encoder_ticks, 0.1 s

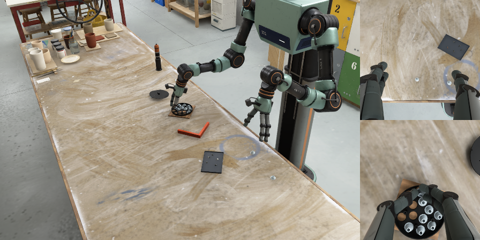R joints 15 2 80 -10 -80 114, 563 -304 48, 26 -21 -94, -42 -90 9, 4, tips 0 -12 145, 12 6 146, -12 13 147. L joints 12 30 120 25 -108 92, 503 359 257, 36 10 -93, -14 -98 -16, 126, tips 0 75 145, 12 -74 147, -12 -74 147. Torso joints 781. Base. Camera 1250 1246 1108, -35 -75 -57, -89 46 -6
2220,2075,2962,1932,1139,3346,4,0,-12,145,12,6,146,-12,13,147,2184,2394,3409,2338,824,3098,126,0,75,145,12,-74,147,-12,-74,147,781,0,0,2048

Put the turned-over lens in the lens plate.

2218,2073,2951,1929,1152,3352,3,0,-11,145,12,7,146,-12,11,146,2184,2394,3409,2338,824,3098,126,0,75,145,12,-74,147,-12,-74,147,781,0,0,2048
